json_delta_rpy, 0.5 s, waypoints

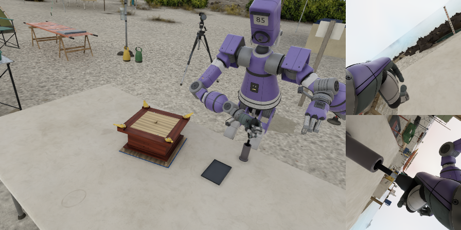R 502 188 186, 87 49 -9, -49 87 -4, 0, tips 12 51 117, 20 32 117, 6 40 71, -10 39 68. L 582 368 323, 34 2 -94, -94 -8 -34, 3, tips 18 -34 106, 18 -60 108, 6 -44 74, -10 -40 66. Base. Camera 1450 391 763, -71 -51 -49, -62 78 7

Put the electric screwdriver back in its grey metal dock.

{"right": {"position": {"x": -0.7, "y": 0.2, "z": -43.5}, "rotation": {"roll": -0.2, "pitch": 0.3, "yaw": -0.1}, "thumb": {"thumb_x": 16.8, "thumb_y": 17.8, "thumb_z": -9.8}, "index": {"index_x": 2.1, "index_y": -8.2, "index_z": -5.2}, "middle": {"middle_x": 0.1, "middle_y": 0.2, "middle_z": -3.8}, "ring": {"ring_x": 0.0, "ring_y": 0.6, "ring_z": -3.6}}, "left": {"position": {"x": -0.2, "y": -0.1, "z": 0.3}, "grip": 0.02, "thumb": {"thumb_x": 0.1, "thumb_y": -0.1, "thumb_z": 0.3}, "index": {"index_x": -0.1, "index_y": 0.0, "index_z": 0.0}, "middle": {"middle_x": -0.1, "middle_y": -0.1, "middle_z": 0.2}, "ring": {"ring_x": 0.0, "ring_y": 0.0, "ring_z": 0.1}}, "base": {"forward": 0.0, "left": 0.4, "turn_left": 0.0}}
